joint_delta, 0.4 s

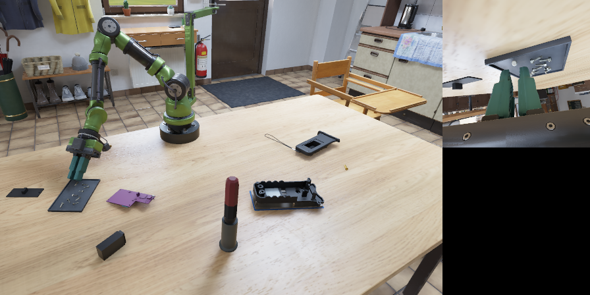R joints -10 -47 -131 128 -18 -18 -28, -179 -420 32, 6 -76 -65, 100 7 1, 12. Camera 453 -982 584, -22 83 -52, 96 28 3

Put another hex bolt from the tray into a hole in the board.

R490485486498503485495500
